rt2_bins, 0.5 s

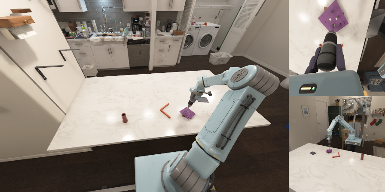R 516 -294 976, 1 -1 -100, -100 -4 -1, 38. Base. Camera 21 175 1570, 71 -8 -70, -12 -99 0

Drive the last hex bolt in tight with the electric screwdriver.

0 128 128 125 128 128 128 156 128 128 128
